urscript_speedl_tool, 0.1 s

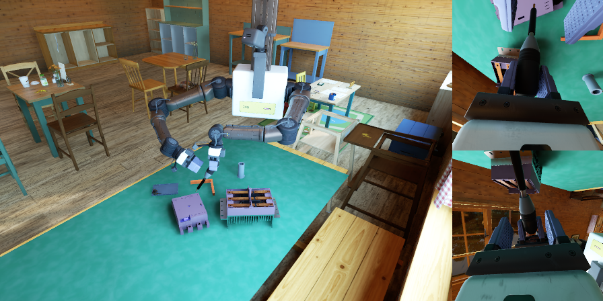R -136 776 1104, 83 50 -25, 14 24 96, 60. L -57 767 1092, -9 97 -23, 13 24 96, 37. Base. Camera 1024, 0 53 85, 100 0 0

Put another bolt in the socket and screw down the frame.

speedl(in_tool([-0.001, 0.001, 0.003, 0.00, 0.00, 0.00]), a=5) # right
rq_move(93) # right
speedl(in_tool([0.000, 0.000, 0.000, 0.00, 0.00, 0.00]), a=5) # left
rq_move(254) # left
set_base([0.000, 0.000, 0.00])
